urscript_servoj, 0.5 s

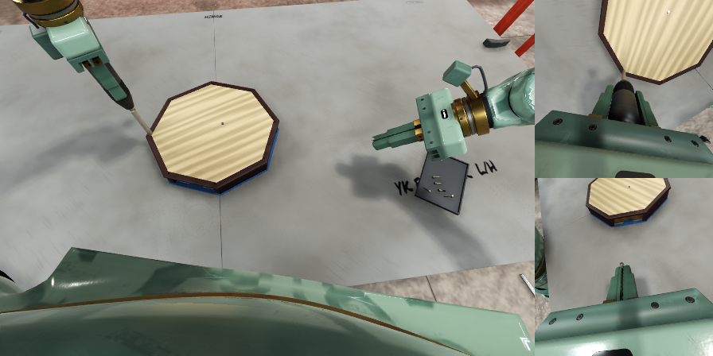R joints 104 66 -110 113 141 -51 127, 455 -180 118, 0 73 -69, 100 0 0, 2. L joints 121 67 -104 113 -118 110 -39, 464 337 189, 0 1 -100, -75 -66 0, 36. Torso joints 237. Base. Camera 171 8 489, 43 6 -90, 14 -99 0
servoj([1.8162, 1.1532, -1.9158, 1.9734, 2.4625, -0.8966, 2.2103]) # right
rq_move(251) # right
servoj([2.1046, 1.1724, -1.8170, 1.9681, -2.0601, 1.9153, -0.6889]) # left
rq_move(170) # left
set_torso([0.237])
set_base([0.000, 0.000, 0.0000])

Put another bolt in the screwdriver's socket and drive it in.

servoj([1.8167, 1.1557, -1.9159, 1.9758, 2.4616, -0.8963, 2.2101]) # right
rq_move(255) # right
servoj([2.1331, 1.1705, -1.8085, 1.9681, -2.0552, 1.9524, -0.7053]) # left
rq_move(221) # left
set_base([0.000, 0.000, -0.0004])
